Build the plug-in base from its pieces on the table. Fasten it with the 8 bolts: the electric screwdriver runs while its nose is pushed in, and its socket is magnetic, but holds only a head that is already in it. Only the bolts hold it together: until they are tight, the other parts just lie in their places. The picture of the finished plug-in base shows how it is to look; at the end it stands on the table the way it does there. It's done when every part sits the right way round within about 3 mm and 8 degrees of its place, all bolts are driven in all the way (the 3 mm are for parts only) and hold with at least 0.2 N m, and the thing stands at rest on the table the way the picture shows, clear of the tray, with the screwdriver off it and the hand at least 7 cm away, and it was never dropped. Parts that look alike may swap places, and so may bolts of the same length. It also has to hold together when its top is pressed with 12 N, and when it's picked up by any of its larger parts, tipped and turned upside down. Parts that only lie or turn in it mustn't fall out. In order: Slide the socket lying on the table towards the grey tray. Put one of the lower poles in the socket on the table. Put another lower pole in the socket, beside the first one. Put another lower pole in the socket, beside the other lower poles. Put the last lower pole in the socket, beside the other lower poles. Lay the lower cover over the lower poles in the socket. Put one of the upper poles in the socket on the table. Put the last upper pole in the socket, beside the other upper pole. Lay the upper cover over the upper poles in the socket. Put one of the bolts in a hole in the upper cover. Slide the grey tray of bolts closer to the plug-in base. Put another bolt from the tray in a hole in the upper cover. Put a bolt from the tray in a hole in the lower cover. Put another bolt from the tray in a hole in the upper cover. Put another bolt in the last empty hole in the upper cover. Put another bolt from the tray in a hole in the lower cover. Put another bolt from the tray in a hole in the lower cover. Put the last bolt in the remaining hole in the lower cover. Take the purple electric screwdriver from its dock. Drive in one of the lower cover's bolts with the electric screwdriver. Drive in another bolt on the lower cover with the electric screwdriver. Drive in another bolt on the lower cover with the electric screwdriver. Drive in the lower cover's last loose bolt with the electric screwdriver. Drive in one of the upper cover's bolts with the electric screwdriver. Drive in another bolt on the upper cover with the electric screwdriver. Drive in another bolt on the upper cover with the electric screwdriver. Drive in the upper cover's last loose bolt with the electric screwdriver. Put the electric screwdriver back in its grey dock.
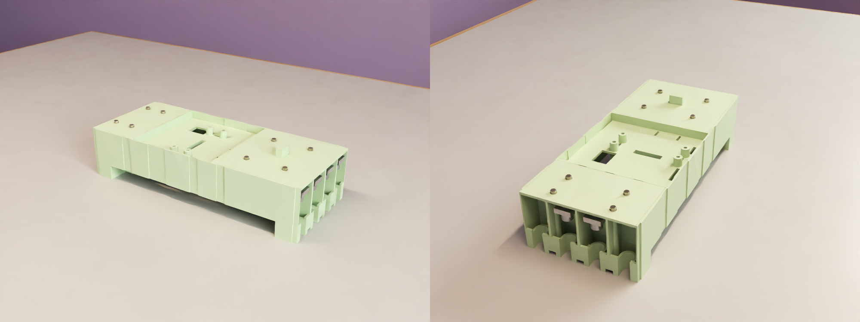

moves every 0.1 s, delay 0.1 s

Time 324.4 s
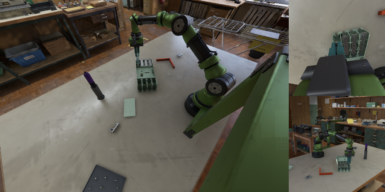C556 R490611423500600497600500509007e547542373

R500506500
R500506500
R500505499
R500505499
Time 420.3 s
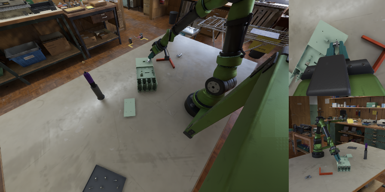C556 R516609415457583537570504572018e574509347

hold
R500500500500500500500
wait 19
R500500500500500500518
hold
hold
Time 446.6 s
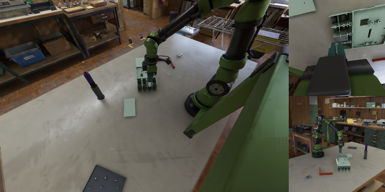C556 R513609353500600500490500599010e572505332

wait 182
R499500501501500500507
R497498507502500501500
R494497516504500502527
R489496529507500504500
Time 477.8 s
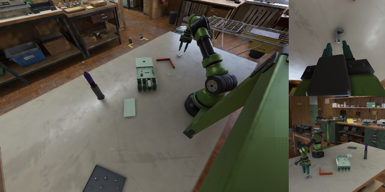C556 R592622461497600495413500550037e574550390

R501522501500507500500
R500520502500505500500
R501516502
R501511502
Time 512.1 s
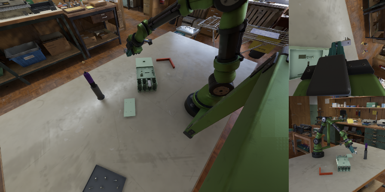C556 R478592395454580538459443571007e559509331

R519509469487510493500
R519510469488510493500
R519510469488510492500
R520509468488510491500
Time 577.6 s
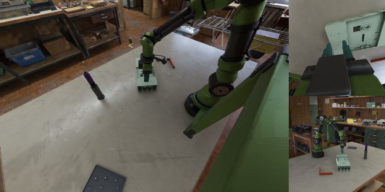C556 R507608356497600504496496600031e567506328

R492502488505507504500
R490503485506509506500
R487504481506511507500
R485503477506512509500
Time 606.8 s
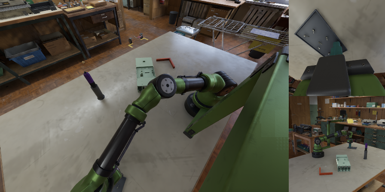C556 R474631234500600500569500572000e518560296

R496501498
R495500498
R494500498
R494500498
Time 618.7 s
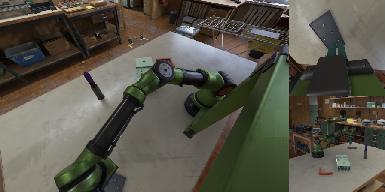C556 R473616236497599488554512583008e517554308

R512491502497484502500
R509496501499484502500
R506501499501484502500
R504505497503484502500
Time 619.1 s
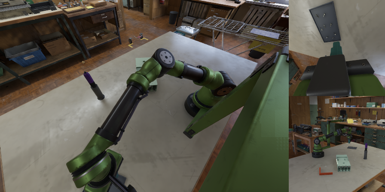C556 R478611237497598483532517593000e518550315

R502509497504484502500e498506490
R500512496505484501500
R499515495506485501500
R497517495506485501500
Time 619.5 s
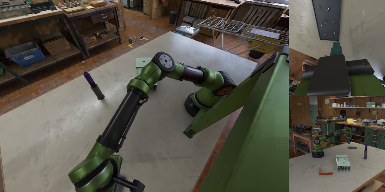C556 R479615235499599487508513599000e517552311

R496519495506485500500
R496520495506487500500
R497520496505490500500
R498519498503494500500
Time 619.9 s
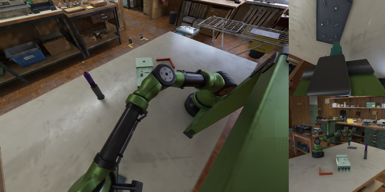C556 R478623233500600497486503599000e517557302

R499515499502497500500
R499510499
R500505500
R500502500
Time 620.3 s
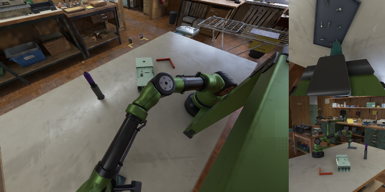C556 R477630232500600500480500598000e517560298

hold
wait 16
R501501500
R501503500
R500504500
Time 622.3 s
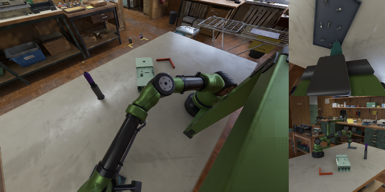C556 R477630232500600500480500598000e517560298

R498504500
R497502499
R496501499
R495501499
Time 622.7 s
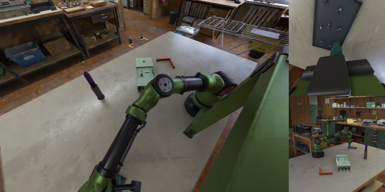C556 R477632232500600500480500598000e517561298

R494501499
R493501499
R493501499
R494501499
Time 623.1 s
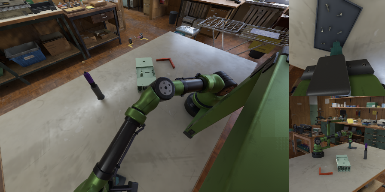C556 R474632232500600500480500598000e517563295

R494501499
R494501499
R494501499
R495501498
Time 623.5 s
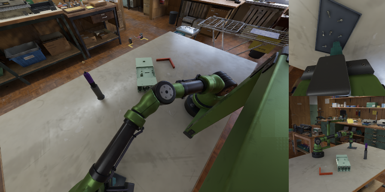C556 R471632231500600500480500598000e518564293

R497501499
hold
R499501500
hold
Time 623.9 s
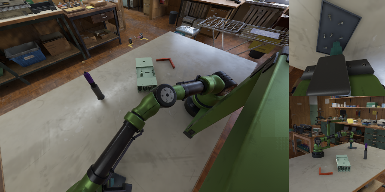C556 R470632231500600500480500598000e518565291

hold
hold
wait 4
R500500500
R500497500
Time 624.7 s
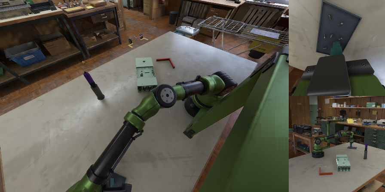C556 R470632231500600500480500598000e518565291

R499494500500500500514
R496490499500500500509
R495489498500500500513e501503496
R495490498e499509497
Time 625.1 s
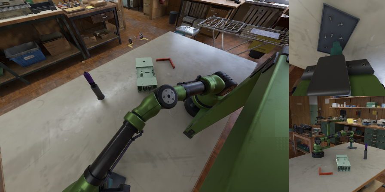C556 R469629231500600500480500598003e519565290

R495495501
R497498501
hold
hold
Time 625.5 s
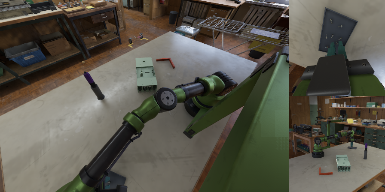C556 R467627231500600500480500598013e519567289

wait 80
R500500499e499505501
R499500499500499500500e498510501
R498501499500498500500e498513500
R498501499500497500500e499516499
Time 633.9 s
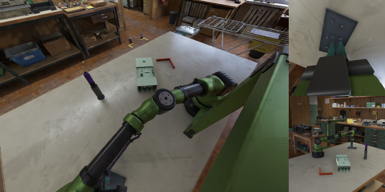C556 R467627230500600500479500598013e519569289

R498501500
R498501501500499500500
Re499504501
hold
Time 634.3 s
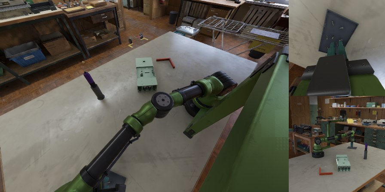C556 R466627230500600500476500597013e518574288

hold
hold
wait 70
R503501500
R506503501500499500503
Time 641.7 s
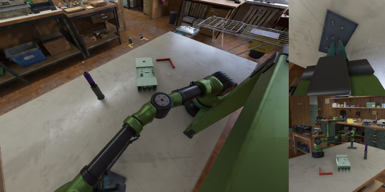C556 R466627230500600500476500597013e518575288

R510506502500498500500
R514509502
R512509502500499500500
R507509502500499499495
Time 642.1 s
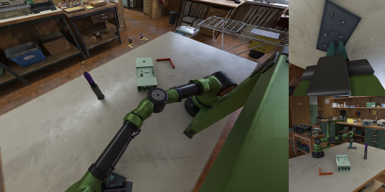C556 R471630231499600500474500597016e516576294

R503508501
R501507500
R500504500500500500505
R500502501
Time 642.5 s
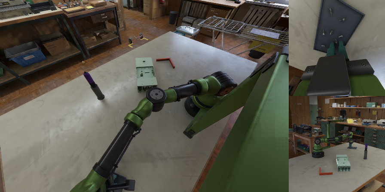C556 R472633231500600500474500596014e515578297

hold
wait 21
R500501500500500500489
hold
hold
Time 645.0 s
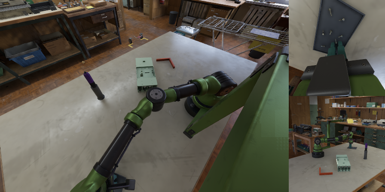C556 R472633232500600500474500596011e515578297

hold
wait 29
R500499500
R500495500
R501489503
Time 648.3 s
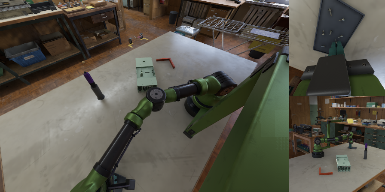C556 R472633232500600500474500596006e515578297

R503483509502499499500
R505479519505498497500
R508478530508496494500e498483514
R510479539509495493500
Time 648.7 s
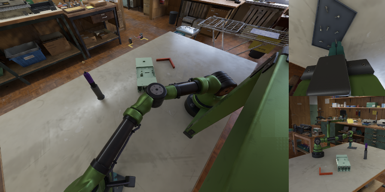C556 R474627236502600503472498596006e514573300

R512481543510495492500
R514482545511495491500
R515482546512495491500e502478519
R515481546512495490500
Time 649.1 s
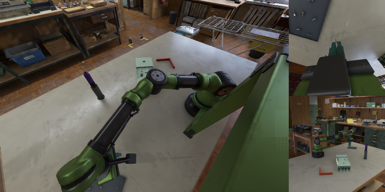C556 R478618254512598518464488593006e514564309

R515482546512494490500
R516483546512494489500
R517484546511494489500
R518484546511495489500
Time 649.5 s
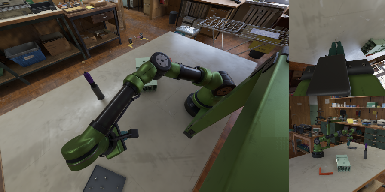C556 R485610274523590536454478586006e516553317

R520484546511495488500e515469510
R521485546511494487500e518467506
R520487546510494487500
R519489544510495487500e517475501
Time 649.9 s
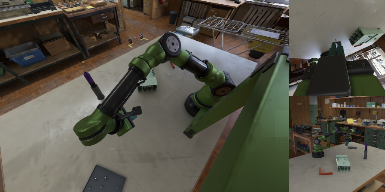C556 R493604294534578552443473578006e523540322

R519491543510495487500
R519492542509495487500
R520494544508495486500
R519496545508495485500
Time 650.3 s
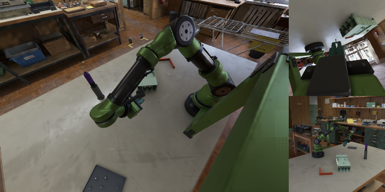C556 R502600313543563565433475570006e529531324

R517498545508495485500
R516500545508496485500
R516502544507496485500
R516504542506497485500
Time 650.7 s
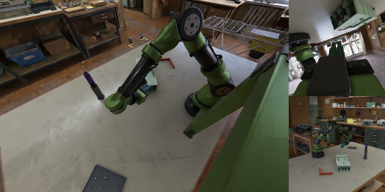C556 R510599333551544574424484562006e532528326

R515508540506497485500
R513512536505497487500e493510511
R509516528503498490500
R505519518502499494500
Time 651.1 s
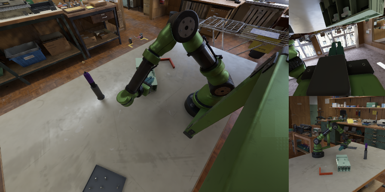C556 R516602350555526579419496558006e531530330

R503518508
R501515502500500499500
R500509499
R500504499
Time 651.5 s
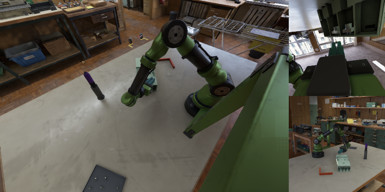C556 R518609355556521580418500557006e527536333

hold
hold
hold
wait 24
R500502500
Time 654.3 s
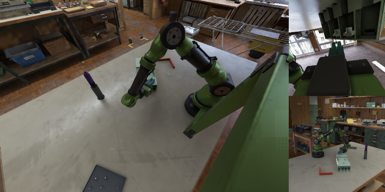C556 R518610355556521580418500557006e526536333

R501503500
R501503500
R500503500
R500503500
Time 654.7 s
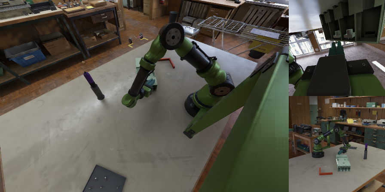C556 R518612355556521580418500557006e526537333

R500503500
R500503499
R500503499
hold
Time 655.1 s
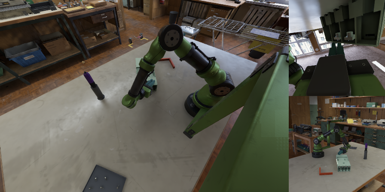C556 R518613355556521580418500557006e525538333

R500500500
hold
hold
hold
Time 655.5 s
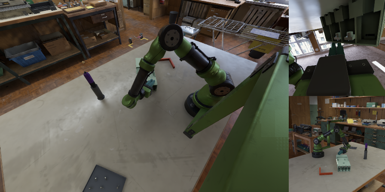C556 R518613355556521580418500557006e525538333

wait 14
R500500500500500500515
R500500500500500500507
hold
hold
hold
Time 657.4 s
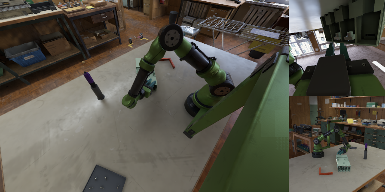C556 R518613355556521580418500557020e525538333

hold
hold
R499499499
R499497498
R498493496
